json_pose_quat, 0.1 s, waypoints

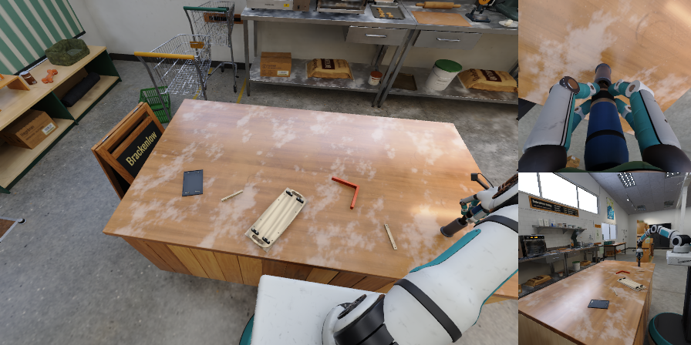R 523 -527 145, 0 0 -100, -47 -88 0, 28, tips 0 -26 146, 21 -7 146, 12 16 146, -12 17 146, -24 -7 146. Base. Camera 18 194 900, 61 9 -78, 15 -99 0
{"arm": {"position": [0.523, -0.527, 0.145], "rotation": [0.000, 0.970, -0.243, 0.000], "gripper": 0.028, "thumb": [0.000, -0.026, 0.146], "index": [0.021, -0.007, 0.146], "middle": [0.012, 0.016, 0.146], "ring": [-0.012, 0.017, 0.146], "little": [-0.024, -0.007, 0.146]}, "base": [0.000, 0.000, 0.000]}

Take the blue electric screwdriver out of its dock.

{"arm": {"position": [0.524, -0.528, 0.192], "rotation": [-0.001, 0.970, -0.241, 0.000], "gripper": 0.013, "thumb": [0.000, 0.004, 0.126], "index": [-0.019, 0.006, 0.113], "middle": [-0.012, -0.017, 0.112], "ring": [0.013, -0.018, 0.111], "little": [0.016, 0.004, 0.114]}, "base": [0.000, -0.001, 0.000]}
